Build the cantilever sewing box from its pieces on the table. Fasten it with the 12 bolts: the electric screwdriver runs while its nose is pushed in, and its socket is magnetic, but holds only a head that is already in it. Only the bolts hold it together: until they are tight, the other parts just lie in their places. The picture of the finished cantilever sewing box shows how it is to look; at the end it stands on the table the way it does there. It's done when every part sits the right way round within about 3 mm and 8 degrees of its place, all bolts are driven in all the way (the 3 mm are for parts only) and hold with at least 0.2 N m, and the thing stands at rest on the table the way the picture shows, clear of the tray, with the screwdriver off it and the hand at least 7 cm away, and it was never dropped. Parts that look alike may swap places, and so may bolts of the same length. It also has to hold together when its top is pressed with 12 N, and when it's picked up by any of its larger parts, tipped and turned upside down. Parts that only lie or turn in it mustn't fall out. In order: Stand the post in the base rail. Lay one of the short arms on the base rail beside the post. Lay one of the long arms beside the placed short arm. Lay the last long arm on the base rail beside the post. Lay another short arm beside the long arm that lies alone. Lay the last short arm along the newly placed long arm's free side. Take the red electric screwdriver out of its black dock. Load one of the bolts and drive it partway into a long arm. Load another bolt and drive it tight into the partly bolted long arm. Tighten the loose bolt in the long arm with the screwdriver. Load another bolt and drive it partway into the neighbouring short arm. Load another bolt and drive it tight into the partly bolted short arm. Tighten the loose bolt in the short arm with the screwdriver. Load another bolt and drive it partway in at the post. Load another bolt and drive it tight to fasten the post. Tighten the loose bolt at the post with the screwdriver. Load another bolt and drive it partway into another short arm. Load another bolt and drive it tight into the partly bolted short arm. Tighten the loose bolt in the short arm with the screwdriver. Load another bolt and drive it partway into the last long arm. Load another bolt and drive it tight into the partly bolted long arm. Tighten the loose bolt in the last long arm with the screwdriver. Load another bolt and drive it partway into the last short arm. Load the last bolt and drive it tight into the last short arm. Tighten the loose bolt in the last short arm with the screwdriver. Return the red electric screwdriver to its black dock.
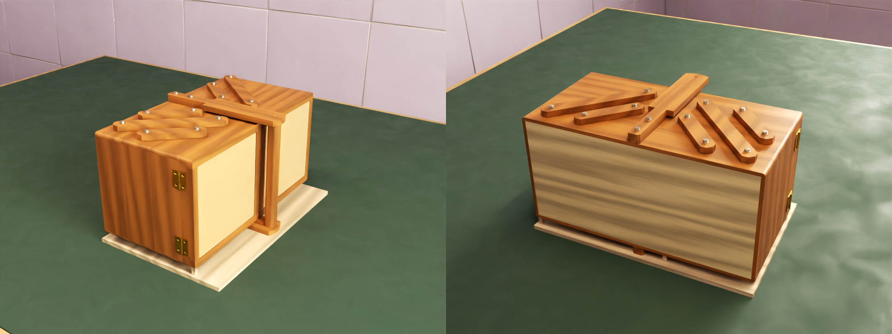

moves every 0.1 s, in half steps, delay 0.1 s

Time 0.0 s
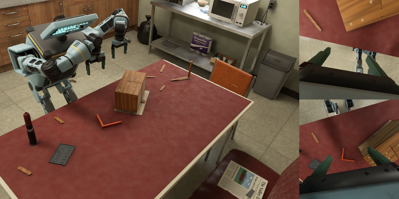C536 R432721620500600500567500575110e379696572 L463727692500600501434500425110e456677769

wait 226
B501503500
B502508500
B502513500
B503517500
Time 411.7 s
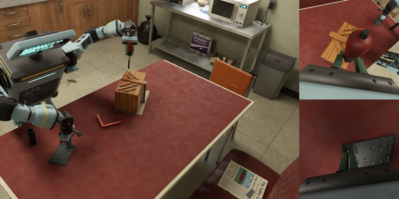C536 R406794519500600499487499401006e348700487 L482716679504571430400499493033e408704725

hold
L500504500
hold
L500504500
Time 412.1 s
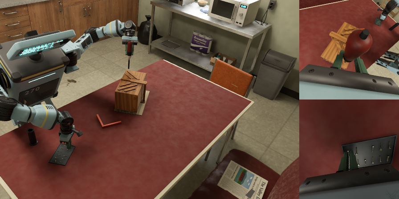C536 R406794519500600499487499401006e348700487 L482716679504571429400499493033e408704725

hold
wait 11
L500500500
L499494502
L497492501
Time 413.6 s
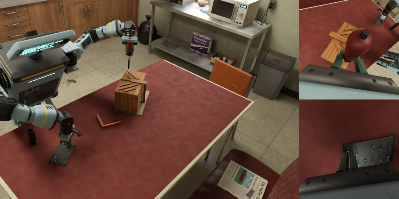C536 R406794519500600499487499401006e348700487 L482716679505571429400500493033e408704725

L492490499501500498500
L490492498
hold
hold
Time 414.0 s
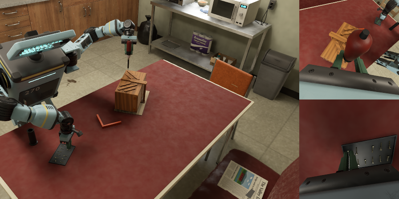C536 R406794519500600499487499401006e348700487 L481715679505571430400500493033e407703725

hold
hold
hold
hold
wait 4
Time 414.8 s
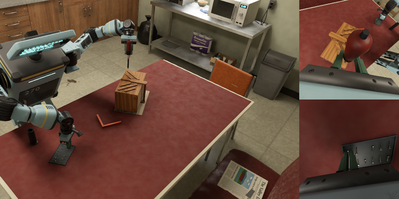C536 R406794519500600499487499401006e348700487 L481715679505571430400500493033e407703725

hold
hold
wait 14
L503500499
L507504498
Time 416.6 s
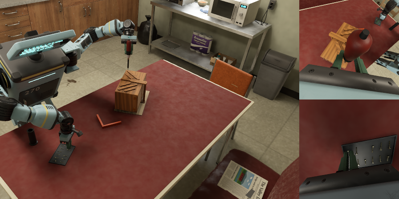C536 R406794519500600499487499401006e348700487 L481715679505571430400500493033e407703725

L507504498
L503502499
L500502500
L499502502
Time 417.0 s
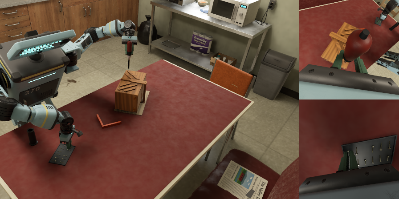C536 R406794519500600499487499401006e348700487 L482715678505571430400500493033e407704725

L499502502
L497500501
hold
L500498500
